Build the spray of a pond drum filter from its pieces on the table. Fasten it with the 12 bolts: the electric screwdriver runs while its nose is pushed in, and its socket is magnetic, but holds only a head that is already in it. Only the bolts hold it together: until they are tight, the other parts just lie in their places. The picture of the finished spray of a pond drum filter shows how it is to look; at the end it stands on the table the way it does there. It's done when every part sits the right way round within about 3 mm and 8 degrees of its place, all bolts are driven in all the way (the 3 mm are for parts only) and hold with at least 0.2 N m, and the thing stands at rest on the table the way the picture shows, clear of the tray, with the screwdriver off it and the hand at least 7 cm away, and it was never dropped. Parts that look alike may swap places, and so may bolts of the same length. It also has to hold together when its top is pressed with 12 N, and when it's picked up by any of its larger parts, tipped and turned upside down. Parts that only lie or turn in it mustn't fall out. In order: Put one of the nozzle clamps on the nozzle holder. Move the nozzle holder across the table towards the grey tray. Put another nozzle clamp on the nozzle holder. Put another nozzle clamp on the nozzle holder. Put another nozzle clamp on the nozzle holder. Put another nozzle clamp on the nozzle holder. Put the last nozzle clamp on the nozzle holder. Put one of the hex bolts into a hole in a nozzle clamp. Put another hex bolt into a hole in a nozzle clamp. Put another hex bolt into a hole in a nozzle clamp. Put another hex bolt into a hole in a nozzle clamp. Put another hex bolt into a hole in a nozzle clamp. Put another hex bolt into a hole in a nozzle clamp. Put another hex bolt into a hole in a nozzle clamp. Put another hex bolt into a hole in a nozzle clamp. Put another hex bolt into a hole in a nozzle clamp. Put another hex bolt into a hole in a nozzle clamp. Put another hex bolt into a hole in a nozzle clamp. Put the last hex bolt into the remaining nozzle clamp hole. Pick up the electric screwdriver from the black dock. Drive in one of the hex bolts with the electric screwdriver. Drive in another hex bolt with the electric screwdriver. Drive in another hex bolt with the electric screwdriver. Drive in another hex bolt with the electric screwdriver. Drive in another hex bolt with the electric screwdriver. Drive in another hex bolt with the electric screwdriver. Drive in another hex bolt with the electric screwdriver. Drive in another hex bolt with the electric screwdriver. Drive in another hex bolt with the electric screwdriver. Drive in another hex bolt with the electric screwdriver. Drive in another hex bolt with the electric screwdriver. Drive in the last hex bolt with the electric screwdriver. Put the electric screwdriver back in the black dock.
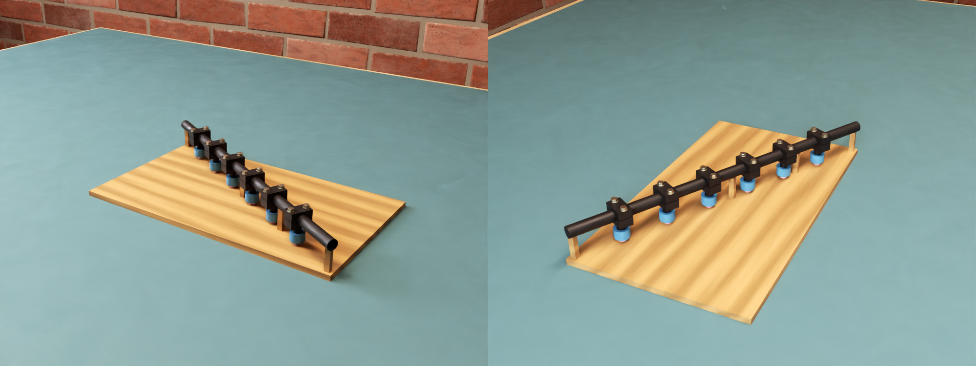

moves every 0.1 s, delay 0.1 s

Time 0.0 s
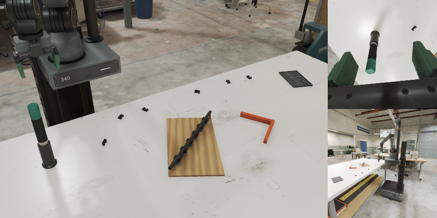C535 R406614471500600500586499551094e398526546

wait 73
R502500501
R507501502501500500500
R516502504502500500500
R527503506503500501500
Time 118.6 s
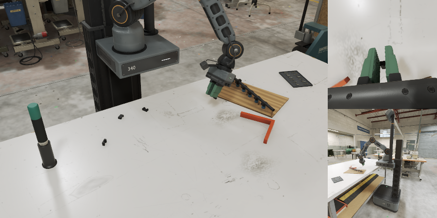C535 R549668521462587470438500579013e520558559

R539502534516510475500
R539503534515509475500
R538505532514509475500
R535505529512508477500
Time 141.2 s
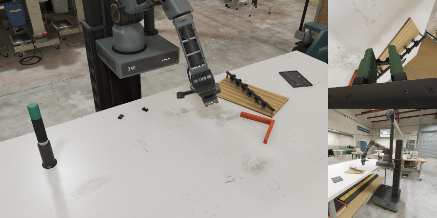C535 R549670519523575562467446577023e503567530

R528500511492474491500
R529500511493474490500
R529500512494474490500
R529501512494474490500
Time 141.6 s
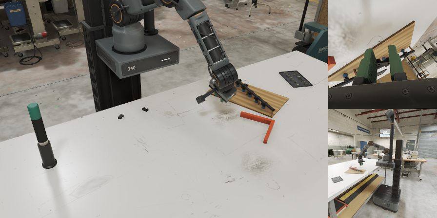C535 R561670524509580560431462562023e512570536

R530501512494473490500
R530501513495473491500
R529500513495474491500
R529501513495473491500
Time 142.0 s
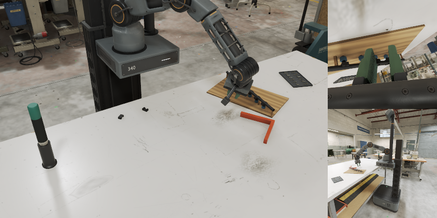C535 R574670529498584554407478530023e521576542

R529502513496473491500
R528503513497473491500
R528502513497473491500
R525502513497475492500
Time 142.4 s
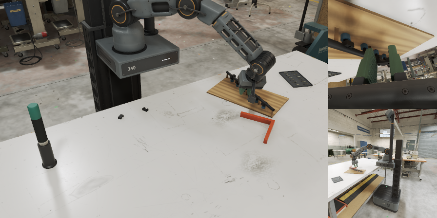C535 R587671535488588546401492490023e528584548

R522504511498479494500
R515504507499485496500
R508504504499491497500
R503502502
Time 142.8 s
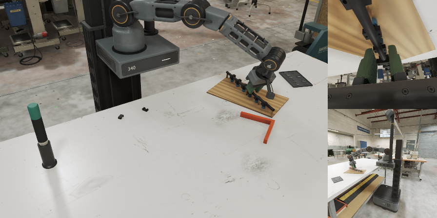C535 R595673539483590540407499463023e532595553

R501502500
R501502499500500500500
hold
hold
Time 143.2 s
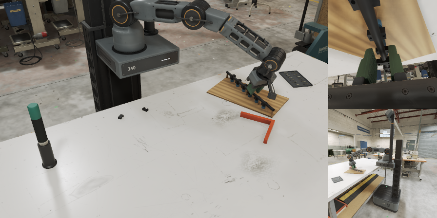C535 R596673540483591539408500461023e533596554

R500499500
hold
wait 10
R500502500
R500505500
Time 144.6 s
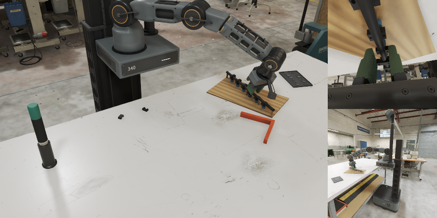C535 R596673540483591539408500461023e533596554

R500506500
R500505500
R500504500
R500503500
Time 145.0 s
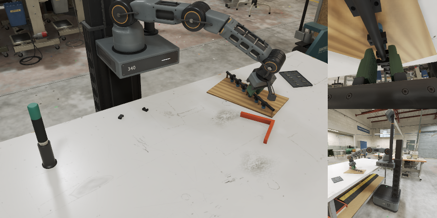C535 R596675540483591539408500461023e533598554

R500502500
hold
hold
R500501500500500500515
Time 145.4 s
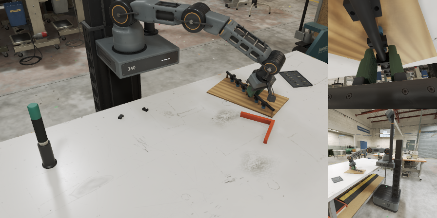C535 R596676540483591539408500461023e533599554

R500501500500500500511
hold
hold
hold
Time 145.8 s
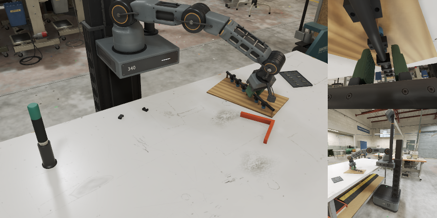C535 R596677540483591539408500461036e533600554

R500496500
R499491500
R499488500
R500490500
